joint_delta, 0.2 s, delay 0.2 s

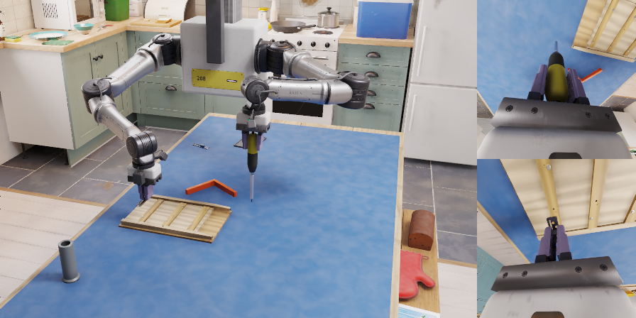R joints 74 20 -93 77 -102 78 -121, 576 -76 95, -1 1 -100, 1 100 1, 7. L joints 82 53 -79 115 85 -95 62, 480 250 270, 5 0 -100, 3 -100 1, 32. Torso joints 503. Base. Camera 1893 640 877, -87 -27 -41, -30 96 0

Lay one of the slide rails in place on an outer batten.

R494497498491496493496493 L501500501499502499499468
